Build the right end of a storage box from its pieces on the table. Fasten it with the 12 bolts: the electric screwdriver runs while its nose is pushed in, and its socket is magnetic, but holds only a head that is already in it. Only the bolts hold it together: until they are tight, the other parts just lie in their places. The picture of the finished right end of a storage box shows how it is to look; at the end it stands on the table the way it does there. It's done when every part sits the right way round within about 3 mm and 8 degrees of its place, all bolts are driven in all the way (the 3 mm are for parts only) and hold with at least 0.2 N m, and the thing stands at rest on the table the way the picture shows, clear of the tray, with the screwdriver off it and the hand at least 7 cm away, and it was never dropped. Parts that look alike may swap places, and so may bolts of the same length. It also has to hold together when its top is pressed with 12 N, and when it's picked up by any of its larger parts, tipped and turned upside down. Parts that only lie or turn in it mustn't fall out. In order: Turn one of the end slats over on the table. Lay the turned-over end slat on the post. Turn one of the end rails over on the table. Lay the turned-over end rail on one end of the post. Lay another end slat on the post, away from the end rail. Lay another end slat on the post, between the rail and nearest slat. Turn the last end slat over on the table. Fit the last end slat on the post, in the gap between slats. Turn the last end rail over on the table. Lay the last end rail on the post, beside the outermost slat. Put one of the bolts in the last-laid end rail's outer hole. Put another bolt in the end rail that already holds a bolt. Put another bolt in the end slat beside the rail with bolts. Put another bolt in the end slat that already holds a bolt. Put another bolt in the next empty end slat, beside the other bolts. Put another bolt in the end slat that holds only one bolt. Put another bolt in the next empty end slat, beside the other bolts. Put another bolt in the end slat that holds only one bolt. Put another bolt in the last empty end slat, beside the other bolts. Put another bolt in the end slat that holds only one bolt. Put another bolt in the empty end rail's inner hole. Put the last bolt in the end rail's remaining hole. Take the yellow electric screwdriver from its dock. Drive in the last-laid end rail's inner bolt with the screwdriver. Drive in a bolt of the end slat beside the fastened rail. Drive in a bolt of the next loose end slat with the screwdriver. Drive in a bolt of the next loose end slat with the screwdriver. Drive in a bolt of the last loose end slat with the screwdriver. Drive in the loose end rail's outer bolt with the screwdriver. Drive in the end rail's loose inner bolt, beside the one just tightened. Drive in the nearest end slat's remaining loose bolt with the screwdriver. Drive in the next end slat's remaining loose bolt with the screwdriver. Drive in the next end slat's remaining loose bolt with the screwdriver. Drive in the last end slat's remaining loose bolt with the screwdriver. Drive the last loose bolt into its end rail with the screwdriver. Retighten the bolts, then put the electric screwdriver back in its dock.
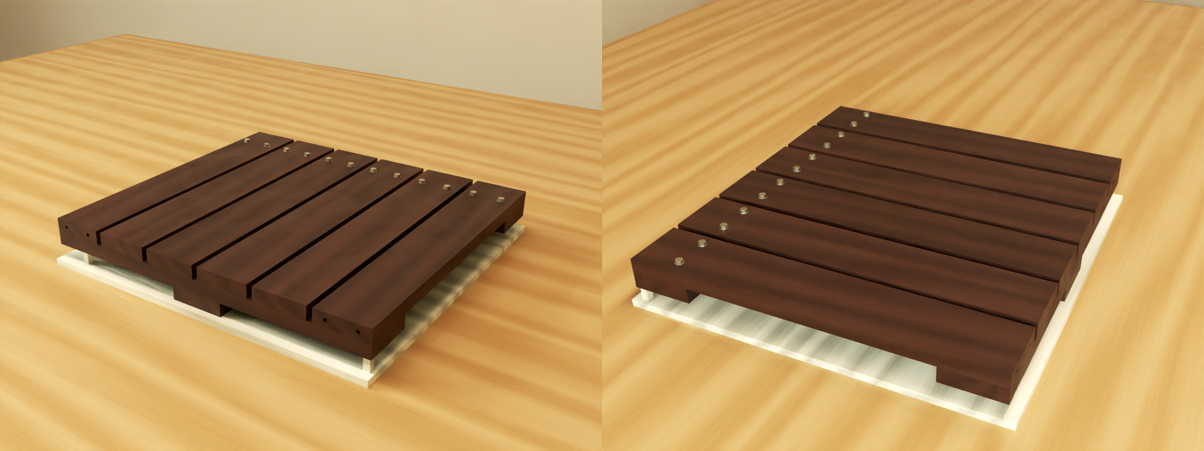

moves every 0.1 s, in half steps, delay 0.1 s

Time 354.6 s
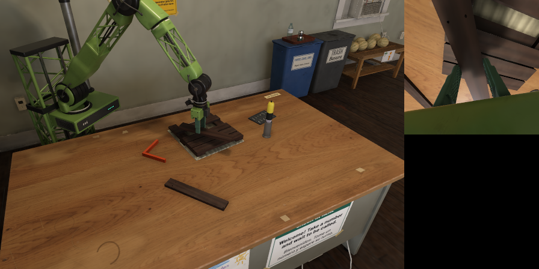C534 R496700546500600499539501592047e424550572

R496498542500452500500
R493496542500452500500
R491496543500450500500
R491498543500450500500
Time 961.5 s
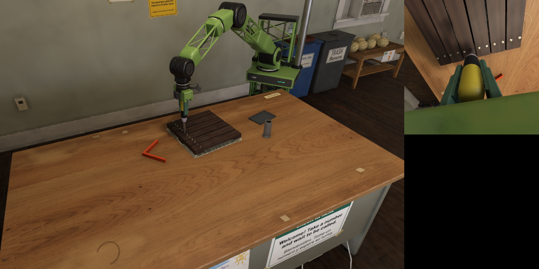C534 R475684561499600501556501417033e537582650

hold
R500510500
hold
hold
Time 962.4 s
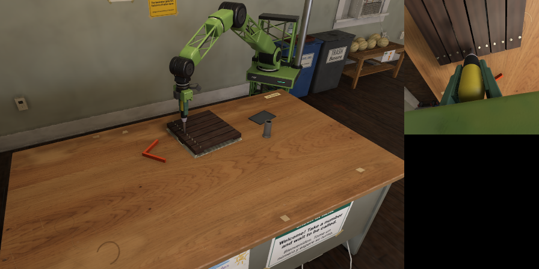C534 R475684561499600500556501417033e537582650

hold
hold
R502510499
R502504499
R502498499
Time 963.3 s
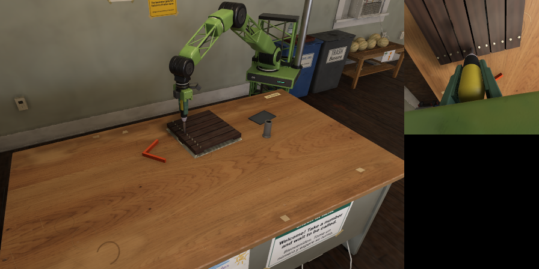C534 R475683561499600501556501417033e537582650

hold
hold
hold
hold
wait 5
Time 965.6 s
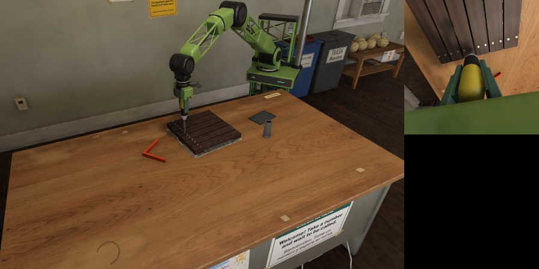C534 R475680560499600501556501417033e538581650

R531500451
R528506456
R519504472
R510508486
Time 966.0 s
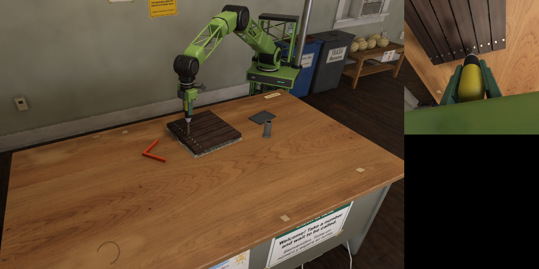C534 R481679551499600501556501417033e541585645

R502512496
R498508501
R500504500
hold
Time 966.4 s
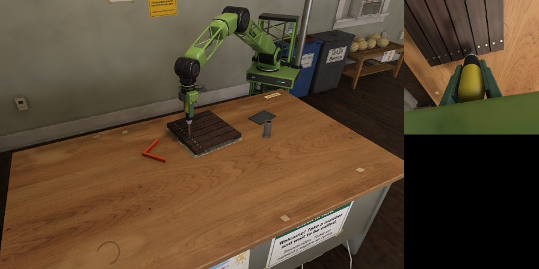C534 R482681550499600501556501417033e541587644

hold
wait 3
R498504501
R498508501
hold
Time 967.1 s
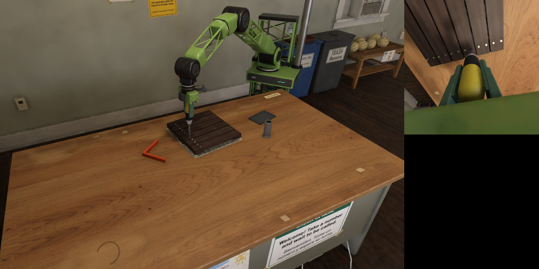C534 R482681550499600501556501417033e541587644

R500508500
R500508500
R500510500
hold
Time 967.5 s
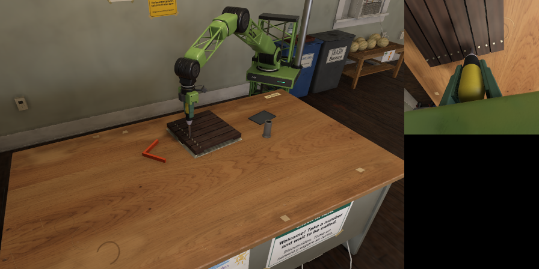C534 R482682550500600501556501417033e541587644

hold
R500510500
hold
hold
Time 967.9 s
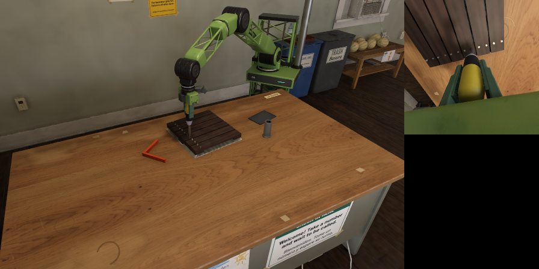C534 R482682550499600500556501417033e541587644

hold
hold
hold
hold
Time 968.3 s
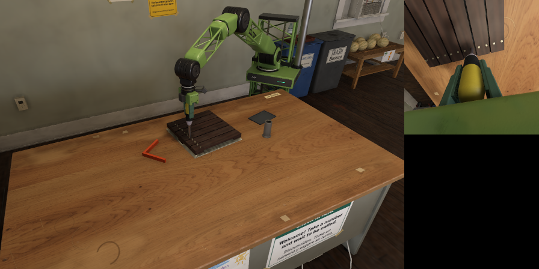C534 R482683550499600500556501417033e541587644

hold
R498508501
hold
R500508500
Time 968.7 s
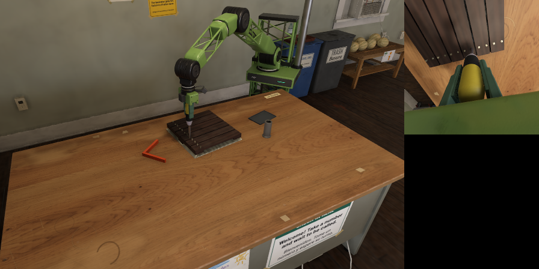C534 R482683550499600500556501417033e541587644

R500508500
R500510500
hold
hold
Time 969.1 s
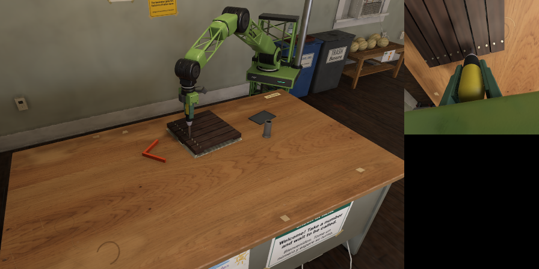C534 R482683550499600500556501417033e541587644

R498508501
hold
hold
hold
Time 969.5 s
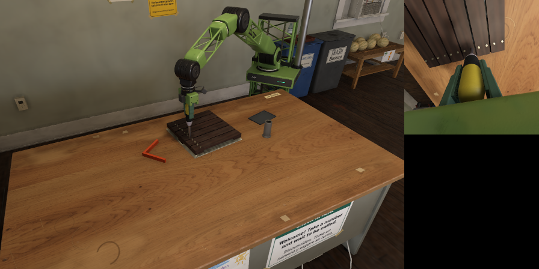C534 R482683550499600500556500417033e541587644

hold
hold
hold
R500508500
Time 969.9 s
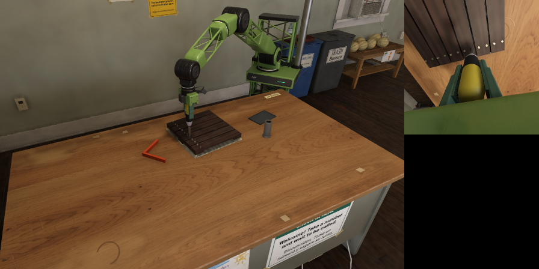C534 R482683550499600500556500417033e541587644

hold
R500508500
R498508501
R498510501
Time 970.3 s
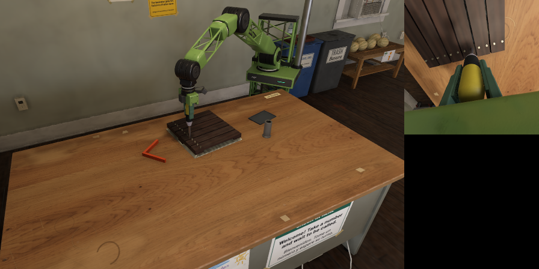C534 R482684550499600500556501417033e541587644

hold
hold
hold
hold
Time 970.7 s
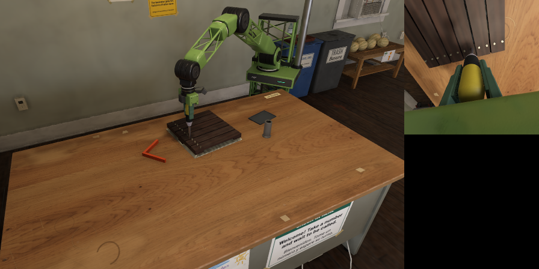C534 R482684550499600500556500417033e541587644

hold
R500508500
R500510500
hold
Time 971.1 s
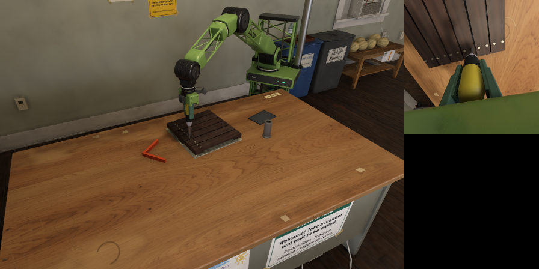C534 R482684550499600500556501417033e541587644

hold
hold
hold
hold
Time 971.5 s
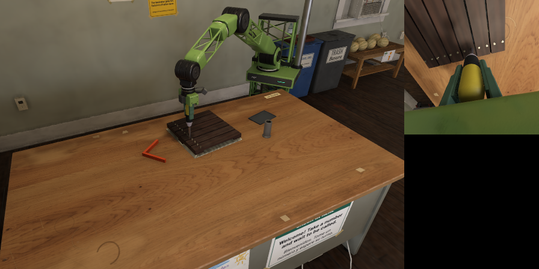C534 R482684550499600500556501417033e541587643

R498510501
hold
hold
hold
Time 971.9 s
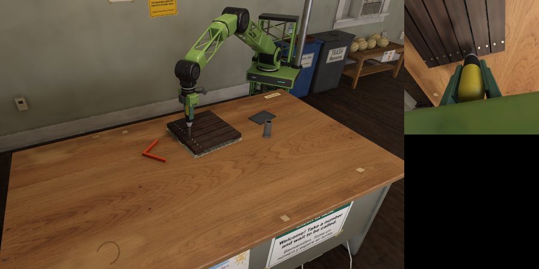C534 R482684550500600500557500418033e541588643

hold
hold
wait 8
R500506500
R500500500
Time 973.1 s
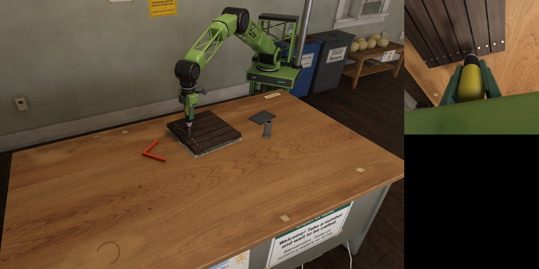C534 R482684550500600500556501417033e541588643

R497496500
R498492501
R498494501
hold
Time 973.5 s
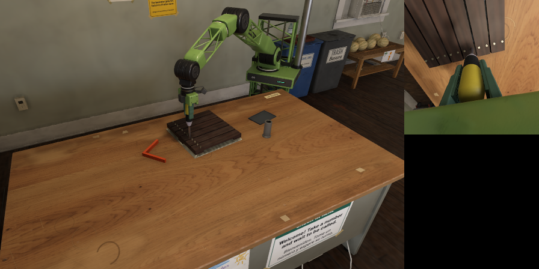C534 R482683550500600501556501417033e541588644

hold
hold
hold
R498494501
hold
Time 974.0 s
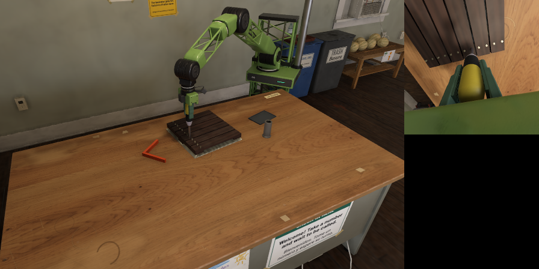C534 R482683550500600501556501417033e541587644

hold
hold
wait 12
R502492499
R505478494
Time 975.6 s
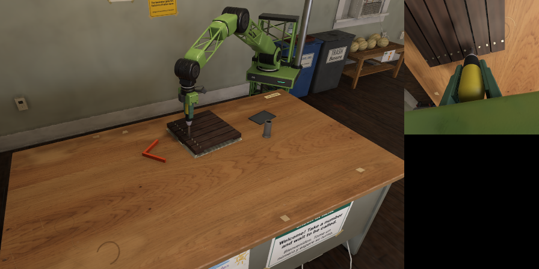C534 R482683550499600501556501417033e541587644

R513472484
R528482463
R537498449
R532506455
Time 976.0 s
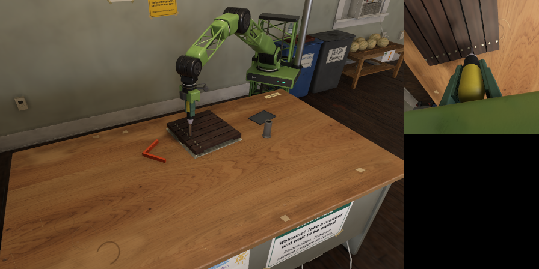C534 R485679546499600501556501417033e543588642

R519508472
R508510487
R502510496
R500506500
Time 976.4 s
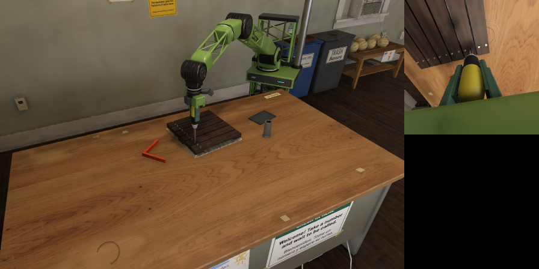C534 R489681539499600501556501417033e545593637

R500506500
hold
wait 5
R500508500
R500510500
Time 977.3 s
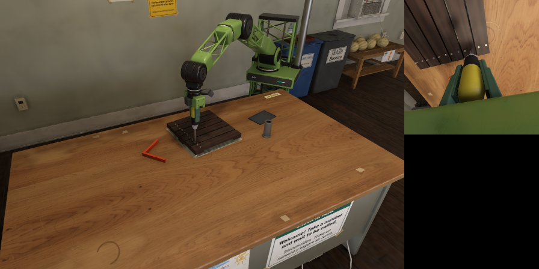C534 R489681539499600501556501417033e545594637

hold
R501508502
R503510500
R502510499
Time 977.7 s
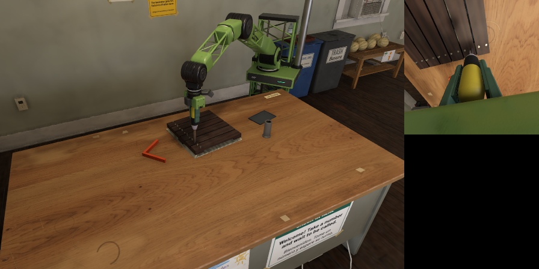C534 R489682539499600501556501417033e545593637

R502508499
R500510500
hold
R500510500
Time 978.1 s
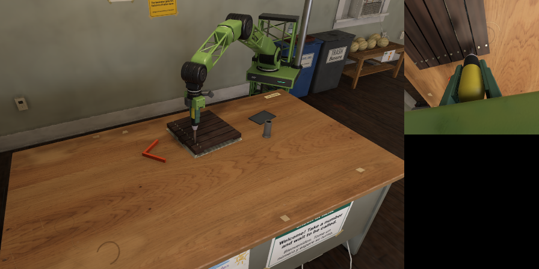C534 R489683539499600501556501417033e545594637

hold
hold
hold
hold
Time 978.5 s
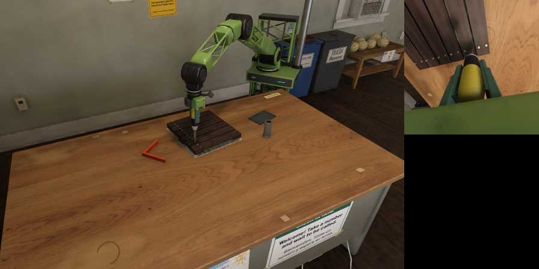C534 R489683539499600501556501417033e545594637

hold
hold
R502510499
R502512499
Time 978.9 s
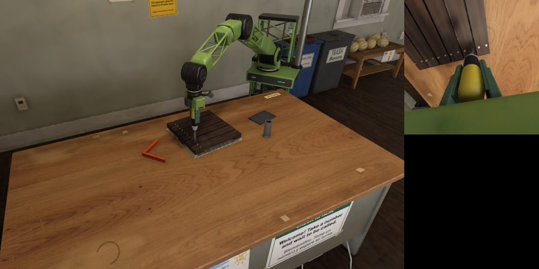C534 R489683539499600501556501417033e545594637

hold
R500510500
R500512500
hold
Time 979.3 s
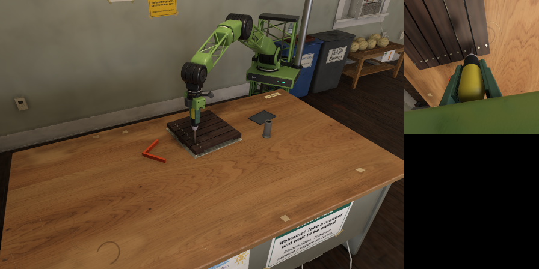C534 R489683539499600501556501417033e545594637

hold
hold
R500512500
hold
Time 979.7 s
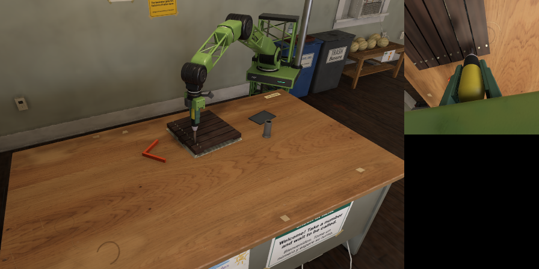C534 R489683539499600501556501417033e545594636

hold
R502512499
hold
hold
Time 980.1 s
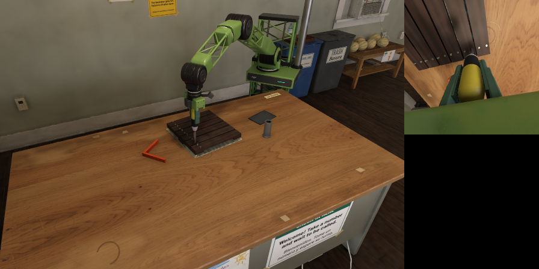C534 R489684539499600501556501417033e545594636

hold
R500512500
hold
R500512500
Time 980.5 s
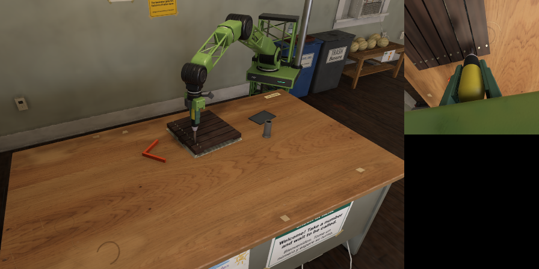C534 R489684539499600501556501417033e545594636

hold
hold
R502512499
hold
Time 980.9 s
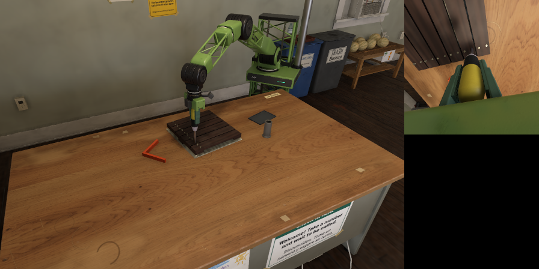C534 R489684539499600501556501417033e545594636

R500512500
hold
R500512500
hold
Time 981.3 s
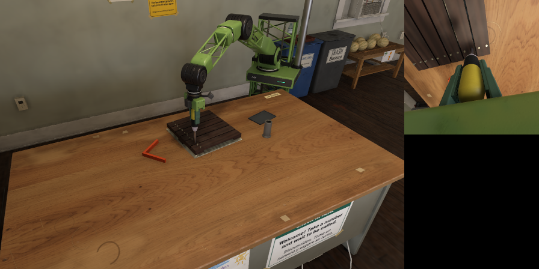C534 R489684539499600501556501417033e545594636

R502512499
hold
hold
R500512500
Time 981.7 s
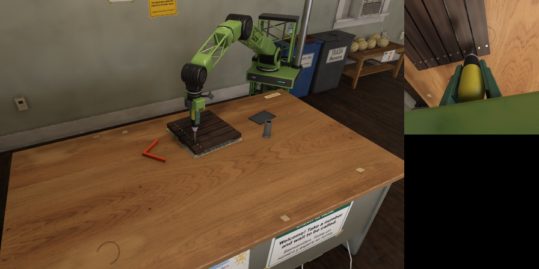C534 R489684539499600501556501417033e545595636

hold
hold
R502512499
R503514500
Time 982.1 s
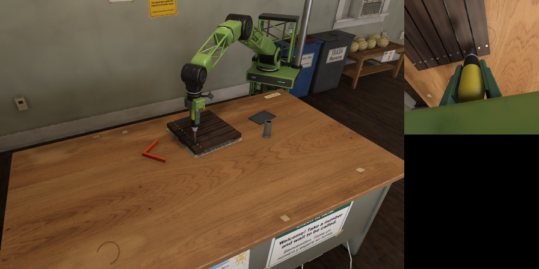C534 R489684539499600501556501417033e545595636

hold
hold
R500512500
hold
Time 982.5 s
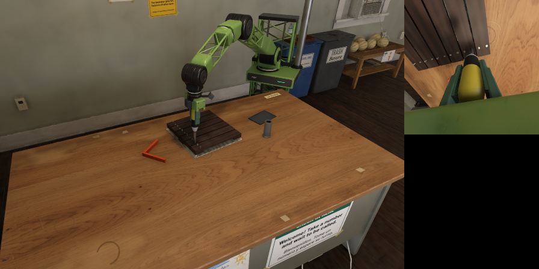C534 R489685539498600501556501417033e545594637

hold
hold
hold
R502506499
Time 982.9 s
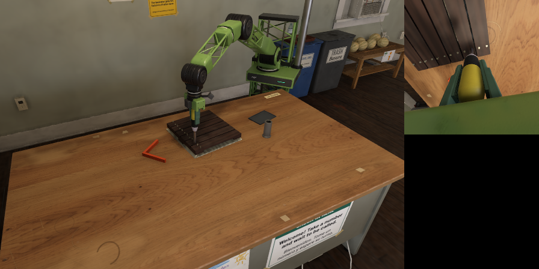C534 R489685539499600501556501417033e545594637

R503500500
R503496500
R500494500
hold
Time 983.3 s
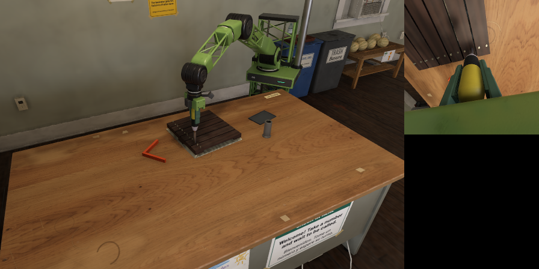C534 R489684539498600501556501417033e545594637

hold
hold
hold
hold
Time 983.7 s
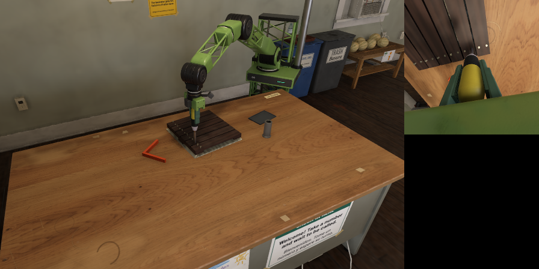C534 R489684539499600501556501417033e545594637

hold
hold
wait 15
R503496500
R502484499
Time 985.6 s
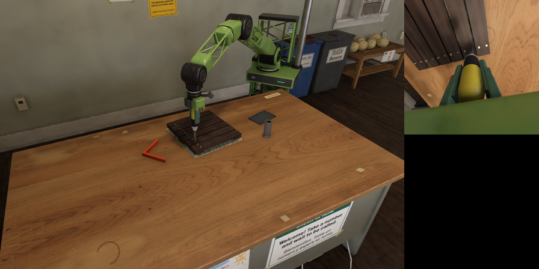C534 R489684539499600501556501417033e545594637

R504466495
R517466478
R532484455
R535502449
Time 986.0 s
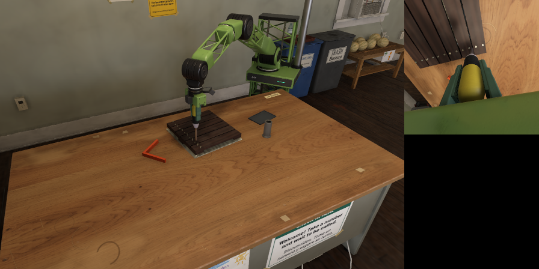C534 R492678535499600501556501417033e546594636

R524508461
R514506478
R506510491
R502510499
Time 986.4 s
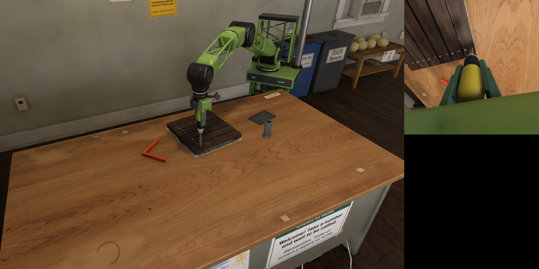C534 R497680528499600501556501417033e549602630

R498506501
R500504500
hold
hold
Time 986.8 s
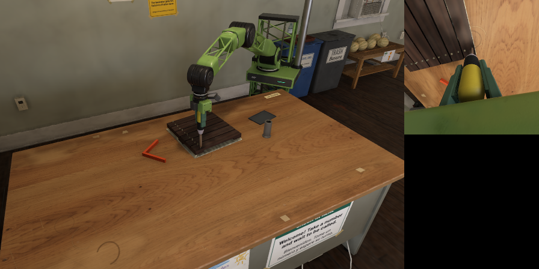C534 R497681528499600501556501417033e549603630

hold
hold
hold
R500504500
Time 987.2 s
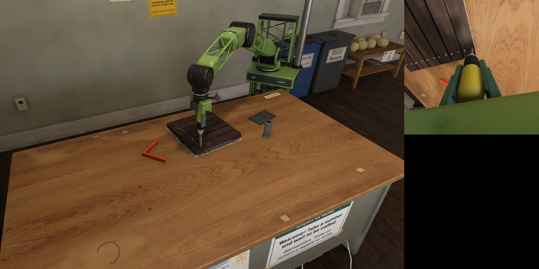C534 R497681528499600501556501417033e549603630

R500508500
R500510500
hold
R500508500
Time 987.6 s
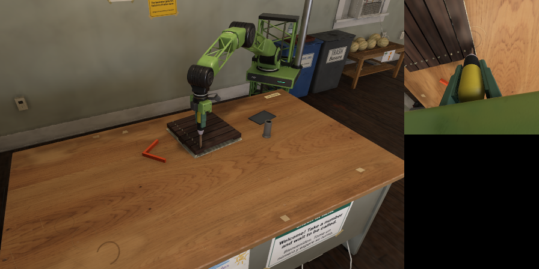C534 R497682528499600501556501417033e549603630

hold
R500508500
R500510500
hold
